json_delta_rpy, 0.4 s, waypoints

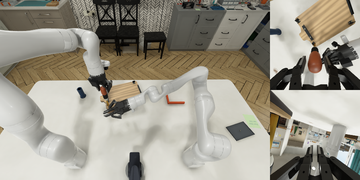R 286 165 904, -30 93 -23, -89 -36 -29, 11. L 379 183 1029, 3 -2 -100, -28 -96 1, 50. Camera -84 -1 1581, 63 -1 -77, -1 -100 0

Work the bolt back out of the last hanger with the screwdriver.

{"left": {"position": {"x": -0.9, "y": 0.2, "z": -3.9}, "rotation": {"roll": 1.0, "pitch": 0.6, "yaw": -26.4}}}
